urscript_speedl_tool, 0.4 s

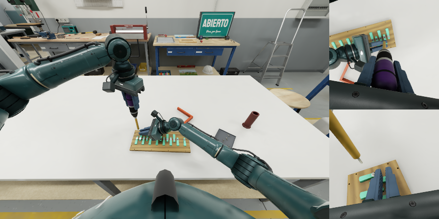R -124 507 378, -86 50 15, 17 0 99, 8. L -129 292 354, 0 100 2, -87 -1 49, 32. Base. Head 0 42. Camera 551, 0 67 74, 100 0 0

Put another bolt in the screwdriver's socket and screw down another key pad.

speedl(in_tool([-0.020, -0.003, 0.022, 0.00, -0.03, 0.01]), a=5) # right
rq_move(234) # right
speedl(in_tool([0.004, 0.001, 0.105, 0.01, 0.00, -0.65]), a=5) # left
rq_move(255) # left
set_base([0.000, 0.000, 0.000])
set_head([0.00, 0.00])
